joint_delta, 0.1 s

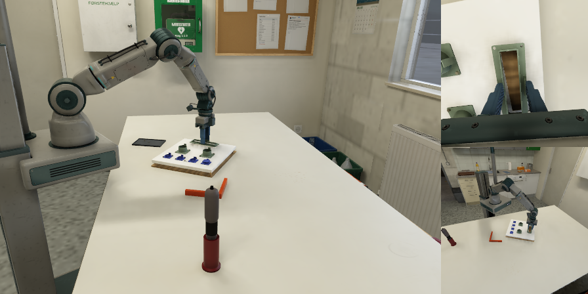R joints 19 59 30 84 -37 47 -91, 646 4 59, -1 0 -100, 90 43 -1, 36. Torso joints 546. Base. Camera -253 -1186 569, 60 72 -34, 77 -64 2

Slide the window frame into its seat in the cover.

R504503506499489496471465
